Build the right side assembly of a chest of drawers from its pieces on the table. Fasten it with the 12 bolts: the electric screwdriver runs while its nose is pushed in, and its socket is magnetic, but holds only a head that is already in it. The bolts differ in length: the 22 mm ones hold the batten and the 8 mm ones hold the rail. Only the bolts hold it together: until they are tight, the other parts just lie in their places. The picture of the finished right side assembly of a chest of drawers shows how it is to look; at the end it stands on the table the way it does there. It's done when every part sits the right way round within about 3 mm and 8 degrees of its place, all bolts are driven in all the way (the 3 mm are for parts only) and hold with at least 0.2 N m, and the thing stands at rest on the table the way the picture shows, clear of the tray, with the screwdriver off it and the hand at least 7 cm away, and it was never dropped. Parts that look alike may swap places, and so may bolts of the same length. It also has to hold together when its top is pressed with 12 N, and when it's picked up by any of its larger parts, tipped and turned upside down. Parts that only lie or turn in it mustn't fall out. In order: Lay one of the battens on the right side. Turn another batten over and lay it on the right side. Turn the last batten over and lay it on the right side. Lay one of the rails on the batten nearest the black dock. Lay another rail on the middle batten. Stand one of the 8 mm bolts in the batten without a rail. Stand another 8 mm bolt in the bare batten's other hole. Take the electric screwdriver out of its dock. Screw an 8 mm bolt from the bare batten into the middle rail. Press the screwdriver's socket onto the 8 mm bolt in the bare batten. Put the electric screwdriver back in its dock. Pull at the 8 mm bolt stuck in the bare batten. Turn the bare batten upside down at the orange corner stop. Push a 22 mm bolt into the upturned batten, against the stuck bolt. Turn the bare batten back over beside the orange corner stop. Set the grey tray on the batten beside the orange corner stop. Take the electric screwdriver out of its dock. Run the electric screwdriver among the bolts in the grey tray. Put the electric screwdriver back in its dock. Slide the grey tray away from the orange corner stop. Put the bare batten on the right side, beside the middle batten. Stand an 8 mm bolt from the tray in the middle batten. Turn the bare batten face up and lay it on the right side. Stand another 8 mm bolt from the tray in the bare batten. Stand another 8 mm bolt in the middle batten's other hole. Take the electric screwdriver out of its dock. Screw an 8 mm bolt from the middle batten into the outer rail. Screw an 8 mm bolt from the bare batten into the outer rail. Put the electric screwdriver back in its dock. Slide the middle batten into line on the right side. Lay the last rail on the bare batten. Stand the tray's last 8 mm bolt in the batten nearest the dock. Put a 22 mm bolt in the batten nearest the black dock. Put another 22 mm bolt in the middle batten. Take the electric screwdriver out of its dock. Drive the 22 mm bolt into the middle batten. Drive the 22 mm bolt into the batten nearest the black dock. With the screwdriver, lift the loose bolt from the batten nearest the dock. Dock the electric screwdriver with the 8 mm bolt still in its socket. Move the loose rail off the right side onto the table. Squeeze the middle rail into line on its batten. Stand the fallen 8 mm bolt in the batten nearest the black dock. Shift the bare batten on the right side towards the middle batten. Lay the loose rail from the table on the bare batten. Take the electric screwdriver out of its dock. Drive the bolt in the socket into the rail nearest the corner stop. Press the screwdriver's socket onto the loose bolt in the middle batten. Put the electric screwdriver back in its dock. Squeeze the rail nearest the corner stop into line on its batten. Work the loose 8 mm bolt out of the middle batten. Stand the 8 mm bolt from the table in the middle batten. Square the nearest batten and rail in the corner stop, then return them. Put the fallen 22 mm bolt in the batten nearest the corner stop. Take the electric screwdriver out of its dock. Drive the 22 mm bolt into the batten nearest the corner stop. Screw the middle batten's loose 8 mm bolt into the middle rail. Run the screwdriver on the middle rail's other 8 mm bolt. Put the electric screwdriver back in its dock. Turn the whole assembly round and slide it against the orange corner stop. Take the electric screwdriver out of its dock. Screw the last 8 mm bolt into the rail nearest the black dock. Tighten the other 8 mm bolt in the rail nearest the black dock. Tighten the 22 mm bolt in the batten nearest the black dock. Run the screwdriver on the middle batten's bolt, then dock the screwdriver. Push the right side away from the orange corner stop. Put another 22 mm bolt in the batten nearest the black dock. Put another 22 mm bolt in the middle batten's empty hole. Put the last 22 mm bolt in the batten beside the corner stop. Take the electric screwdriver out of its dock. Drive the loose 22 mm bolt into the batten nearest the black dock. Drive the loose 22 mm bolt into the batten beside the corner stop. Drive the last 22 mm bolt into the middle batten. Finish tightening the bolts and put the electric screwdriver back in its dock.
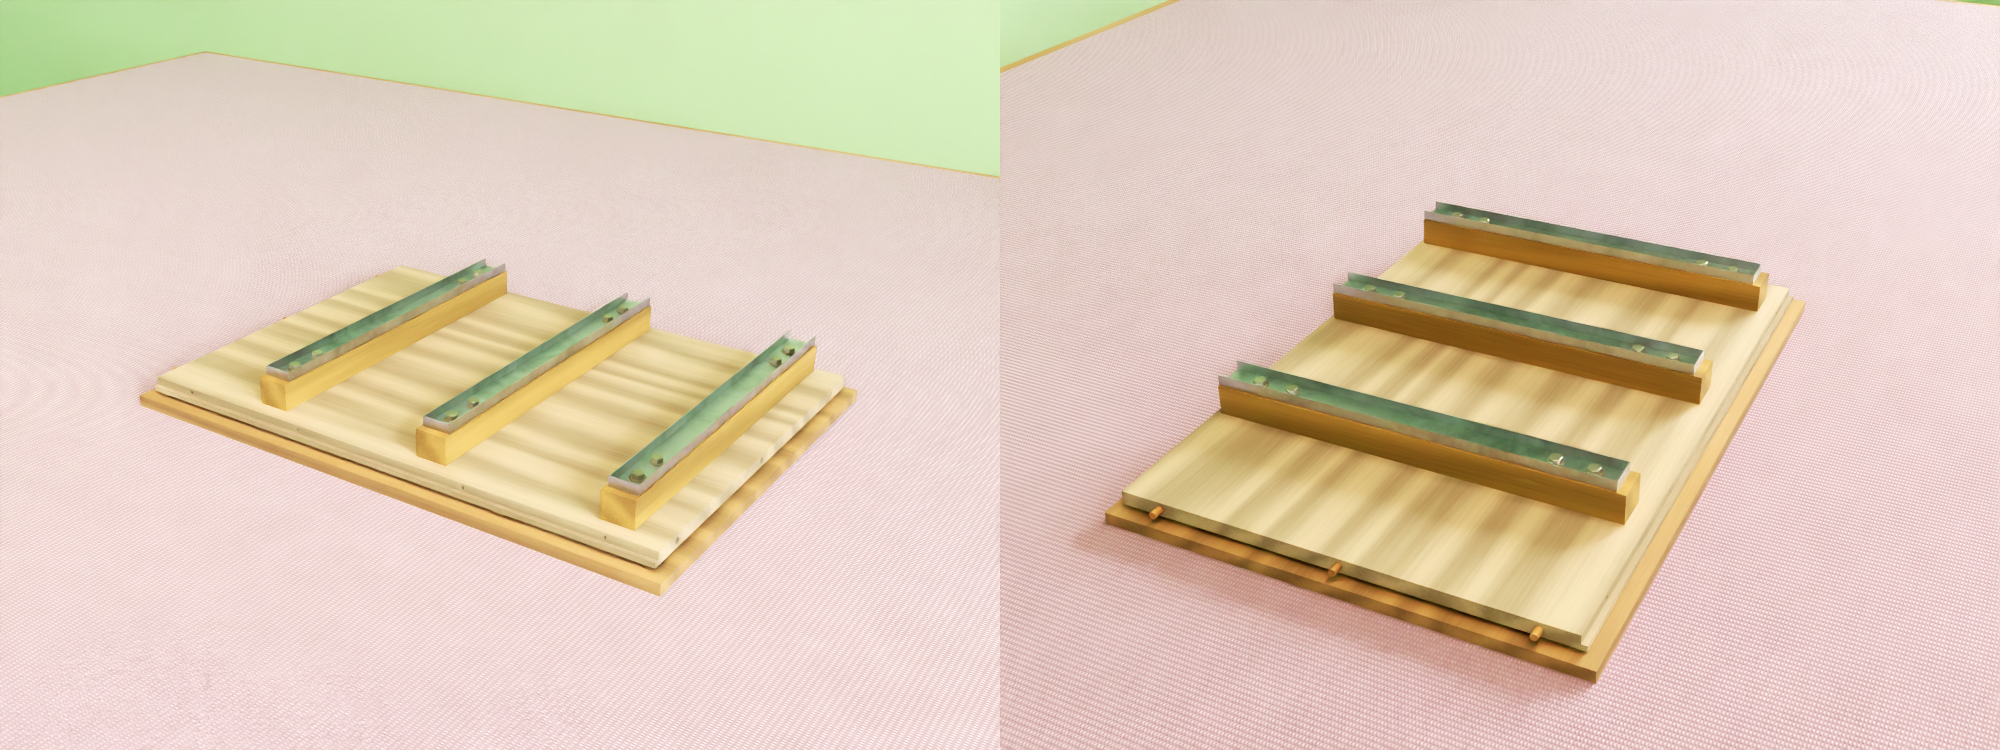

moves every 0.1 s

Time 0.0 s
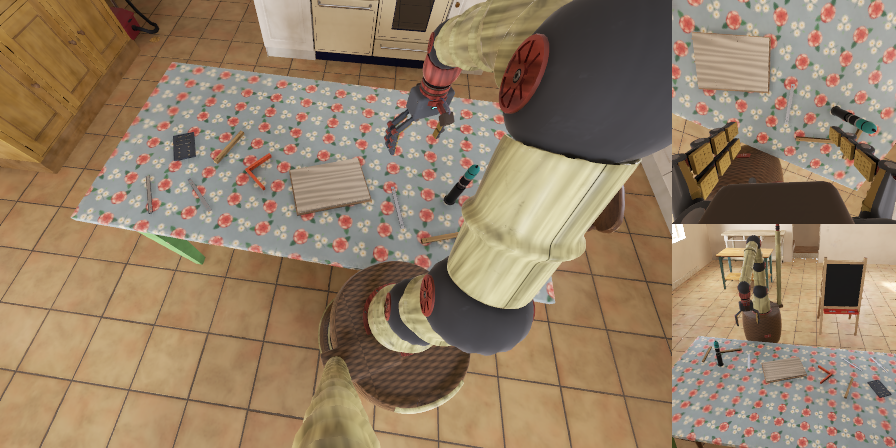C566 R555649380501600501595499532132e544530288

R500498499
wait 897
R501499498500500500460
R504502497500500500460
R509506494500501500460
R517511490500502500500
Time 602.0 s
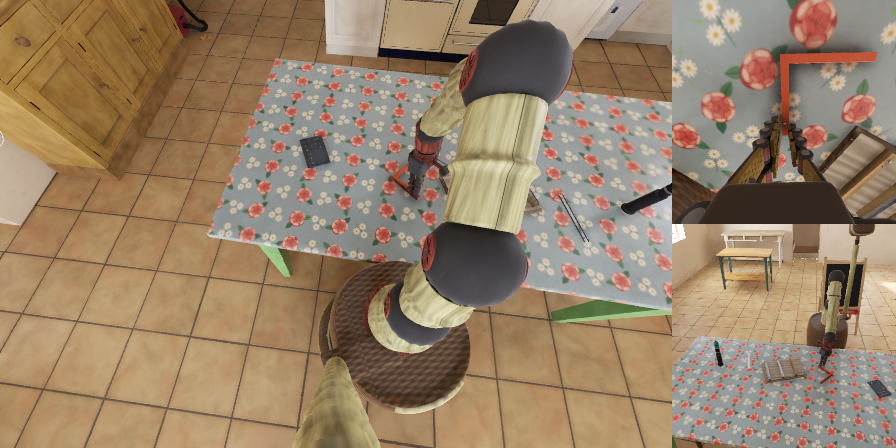C566 R573706376514598487572499569012e552555323

R496497503480501480500
R496498503479500479500
R496498503478500479500
R497499502478501480500
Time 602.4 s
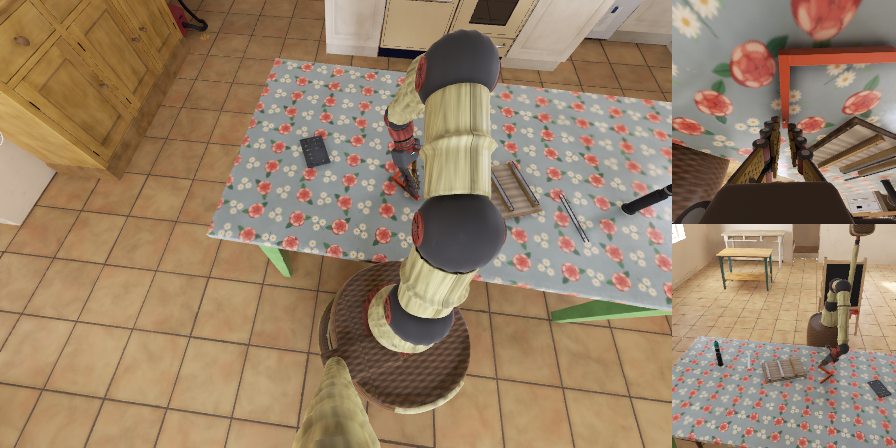C566 R572706377537585462573499569012e543567340

R497501501478501480500
R498503500479500480500
R498504499479500480500
R498503499481500482500
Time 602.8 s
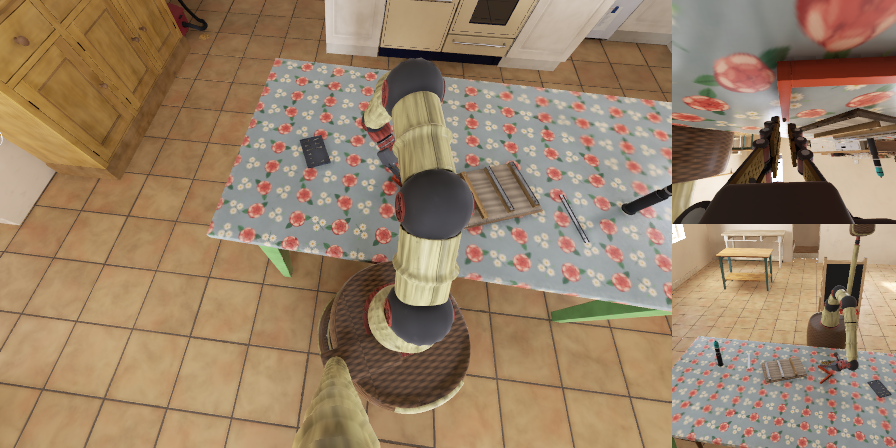C567 R571707378559551437573499568012e535589355

R499503499485499485500
R500501499489499490500
R500501498493500494500
R500499499497500497500
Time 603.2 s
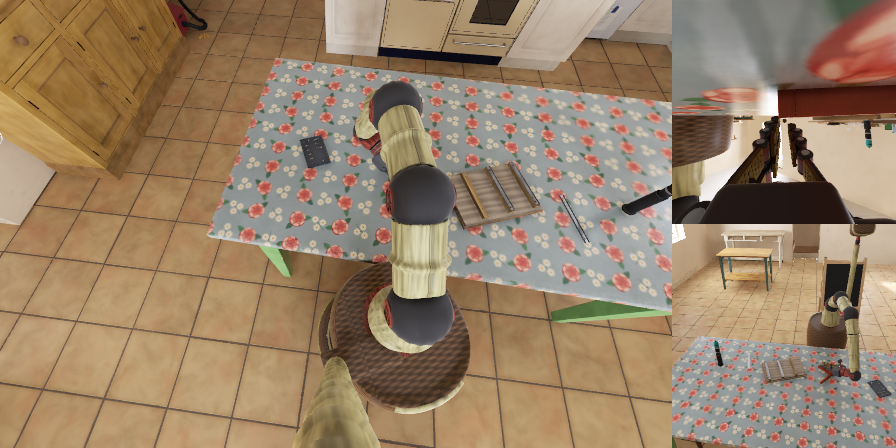C567 R571708378565531431573499568012e532604362

R500499498
hold
hold
hold
hold
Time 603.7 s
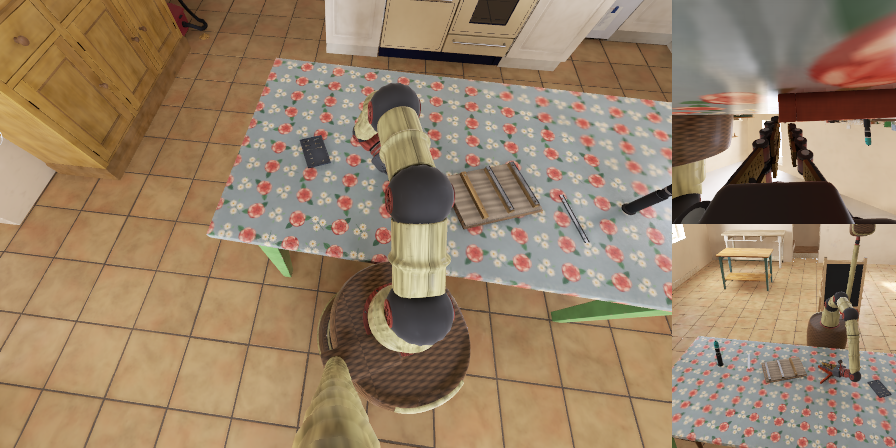C567 R571709378566529430573499568012e532605362

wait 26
R500499499
R501500499
R501502499
R500503499
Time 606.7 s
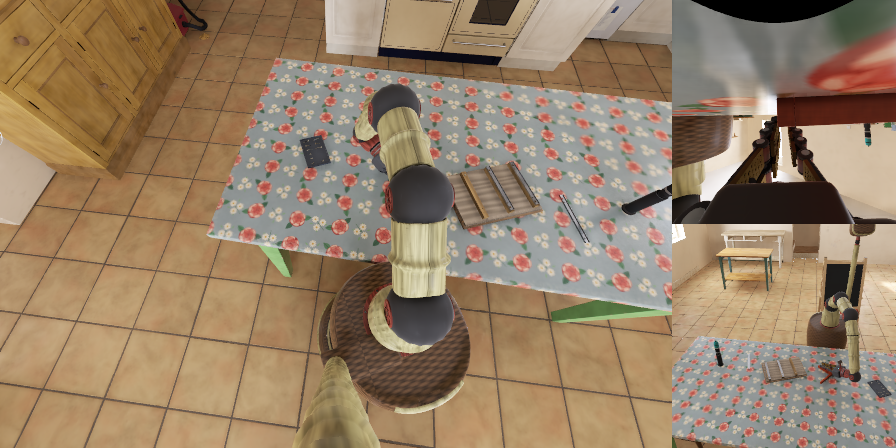C567 R571710378566529430573499568012e532605362

R500502499
R500500499
R500499499
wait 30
R500499499500500500494
hold
hold
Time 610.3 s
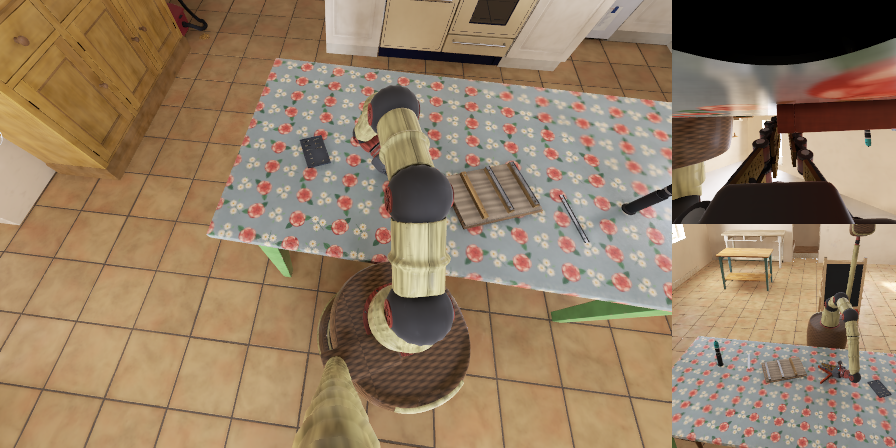C567 R571710378566529430573499568012e532607363

hold
R500499499500500500500
hold
hold
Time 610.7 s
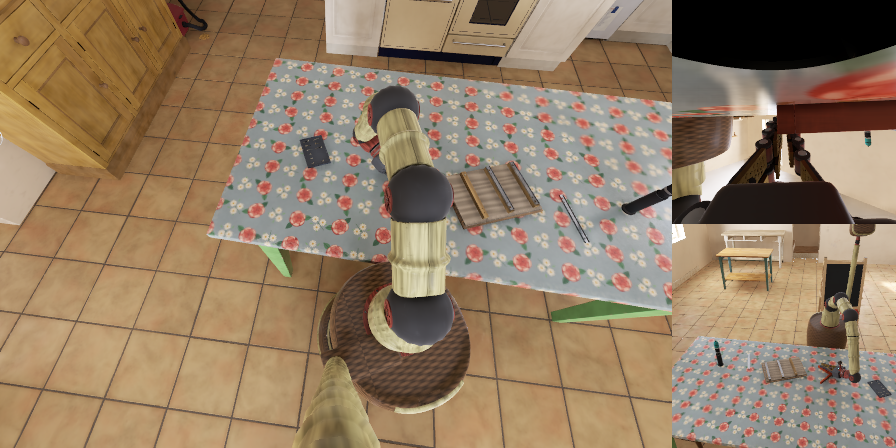C566 R571710378566528430573499568006e532607363

R500499499500500500497
hold
hold
hold
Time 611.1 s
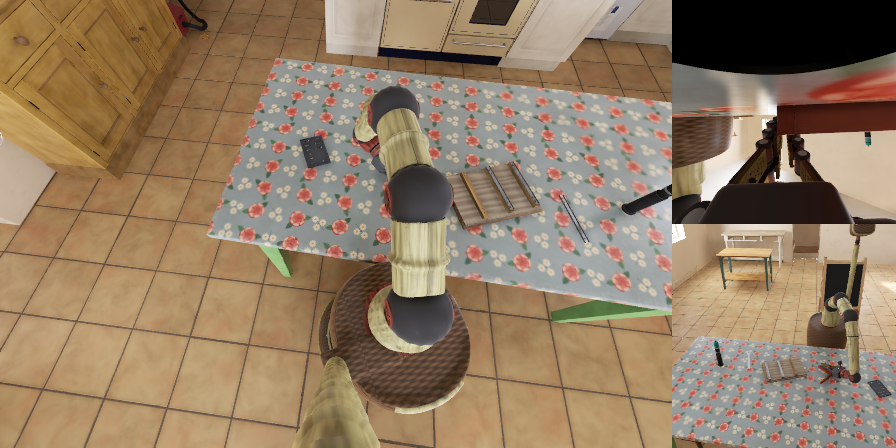C567 R571710378566528430573499568006e532607363

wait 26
R500498499
R500496499
R500492499
R500487499
R500482499
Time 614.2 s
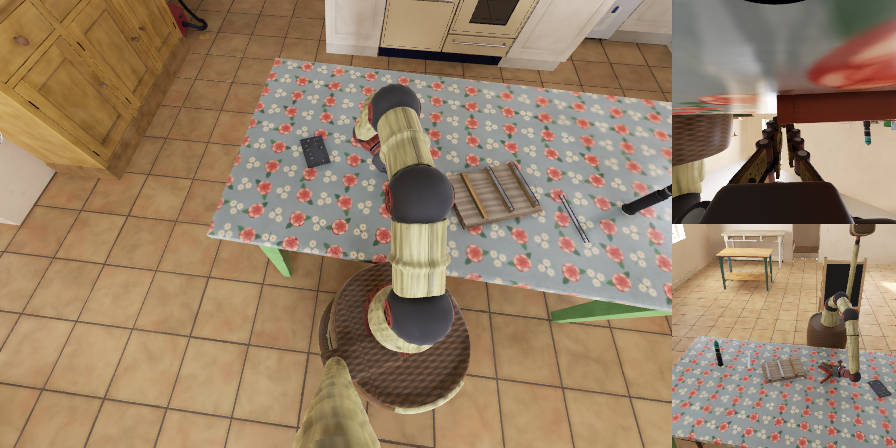C567 R571708378566528430573499568006e532605362

R500478499
R501475499501500501500
R507476496504500503500
R515478493507500506500
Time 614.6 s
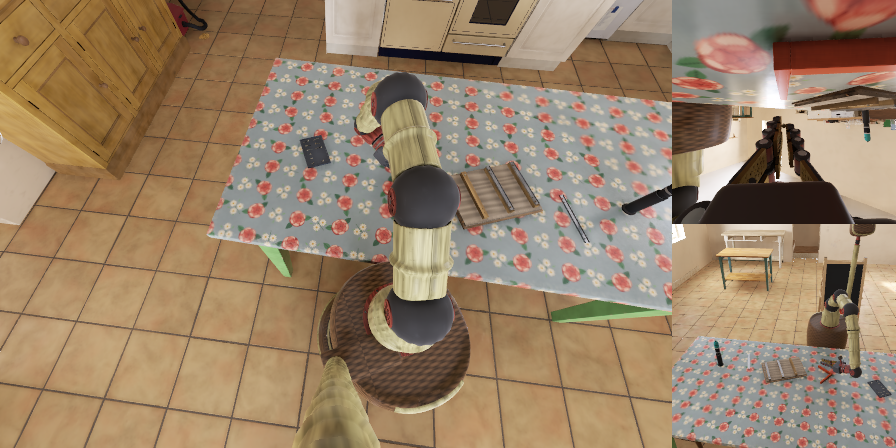C567 R572699377565531431573499569006e533595358

R524483489511501510500
R532488486514501513500
R540493483517501516500
R545496482520500519500
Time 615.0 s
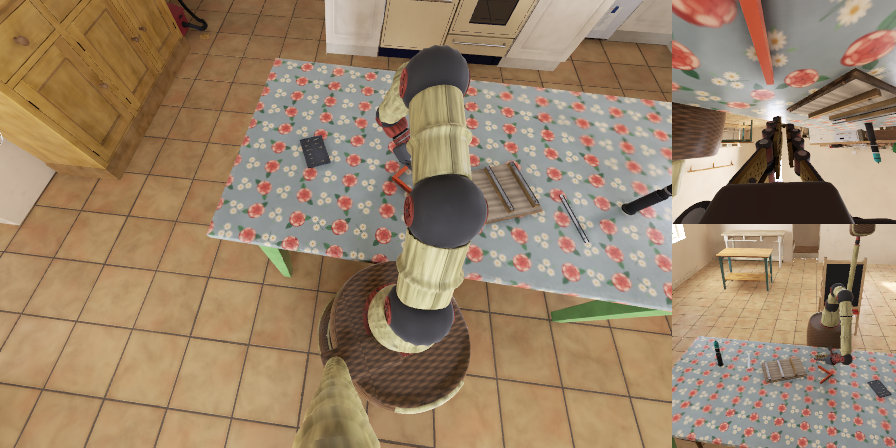C567 R586694372557555439573499568006e544575347

R547497482521500520500
R547498481521500520500
R547499480521500519500
R546500479521501519500
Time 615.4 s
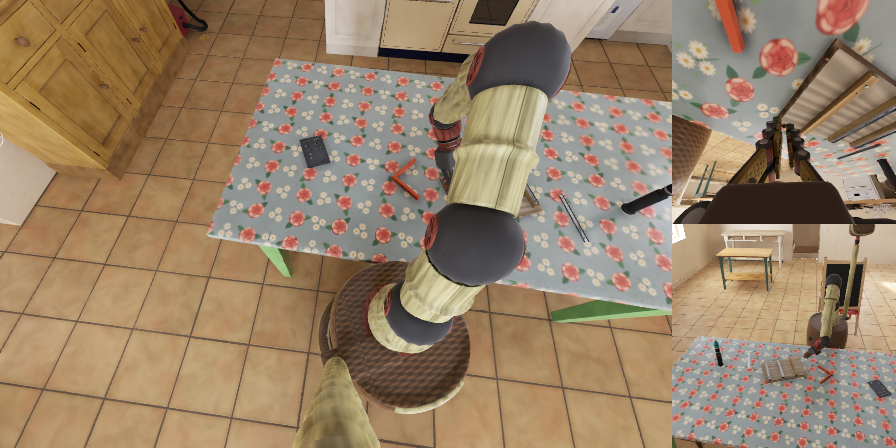C566 R606694365536585461573500568006e561556326

R546500480521501519500
R546501482521500519500
R543503483519500517500
R538505483516500514500
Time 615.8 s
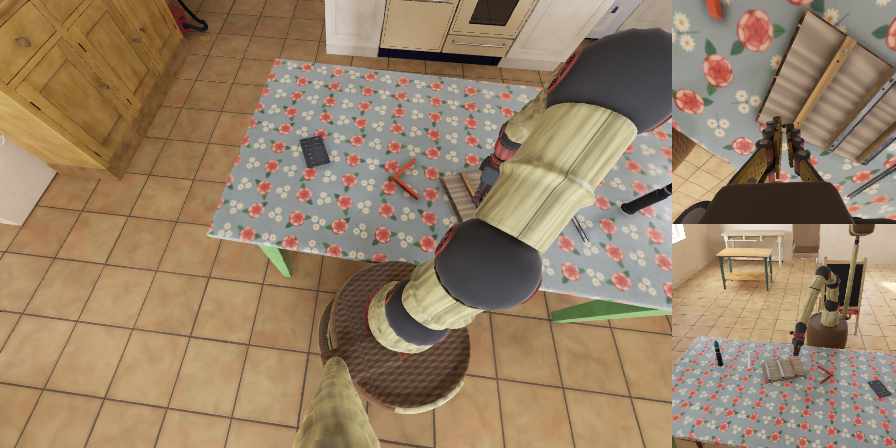C566 R625696358509599488574501567006e576550310

R529508487512499511500
R519510491509499507500
R509512495505500503500
R502511497502500501500
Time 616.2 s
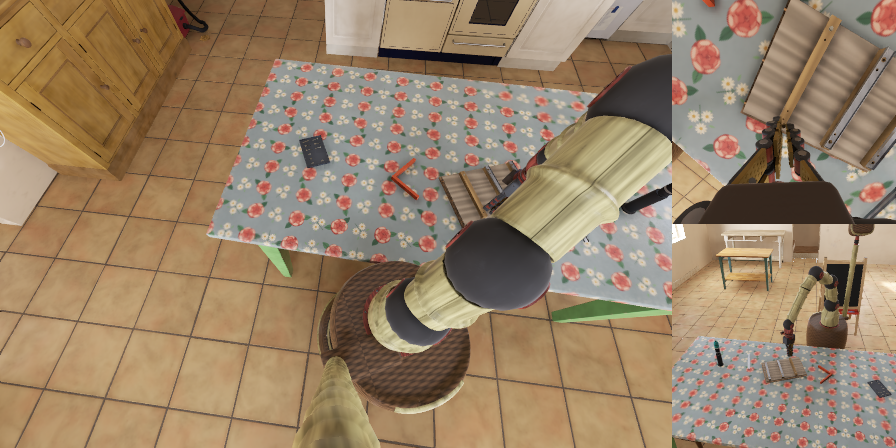C566 R634700354497600502574501568006e586552306

R499508499
R499505499
hold
R499500499
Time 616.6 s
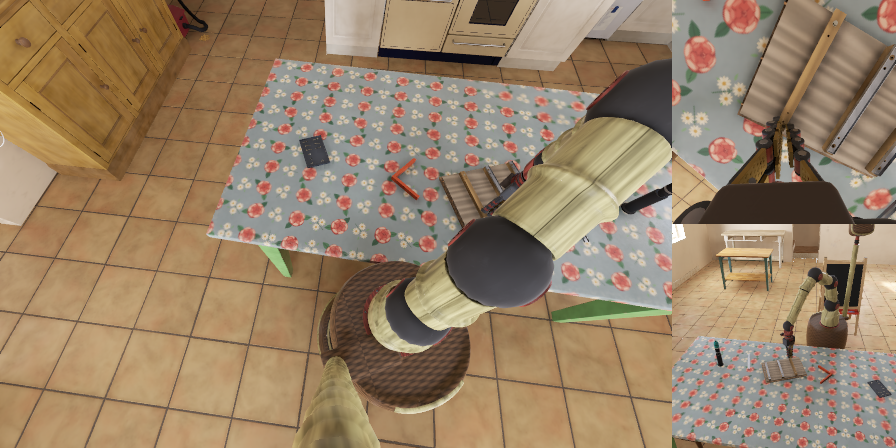C566 R634704354497600502573501568006e587554307

R499499499
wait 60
R499498499
hold
R498498499
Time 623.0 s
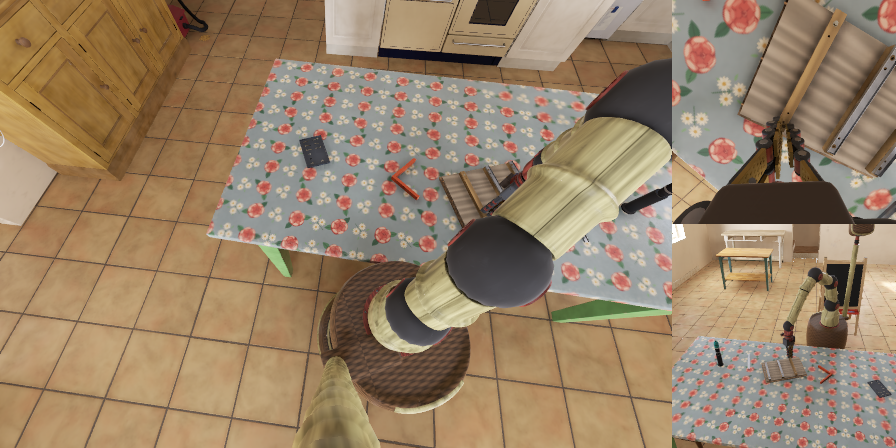C566 R634704354497600502574501568006e587554307

hold
hold
hold
hold
hold
hold
R499498499
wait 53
R499499500
R499500501
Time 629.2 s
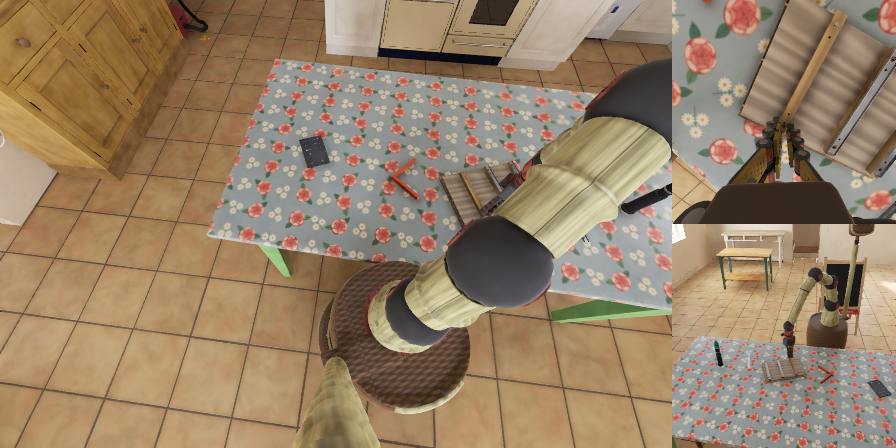C566 R634704354497600502574501568006e587554307

R499501502
R499501502
R499501502
R499500501
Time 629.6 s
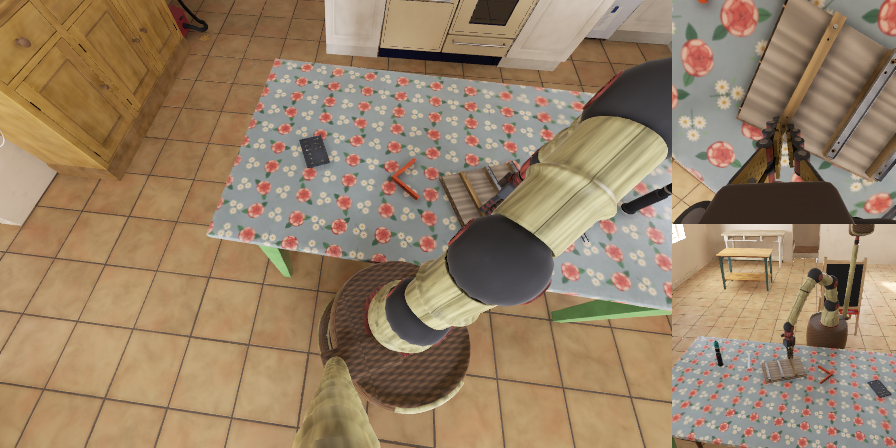C566 R633705356497600502574501568006e587555308

R499499500
hold
hold
R499499499
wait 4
R499499499
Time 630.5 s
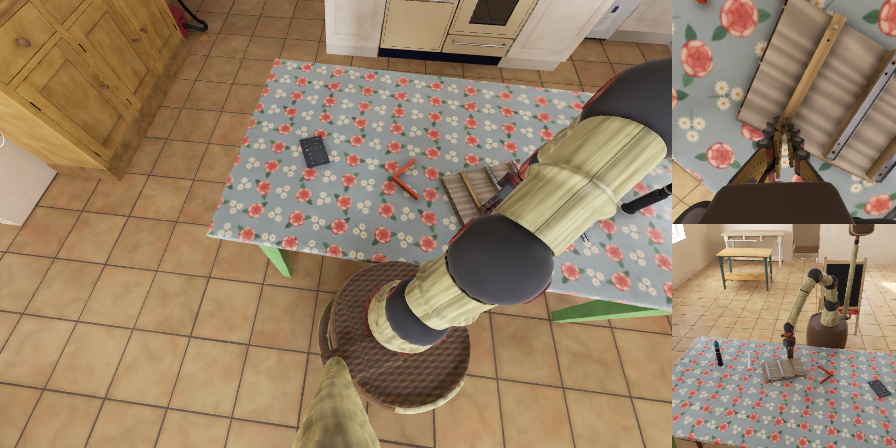C566 R633705356497600502573501568006e587555308

R499500499
hold
R499500499
hold
R499498499
hold
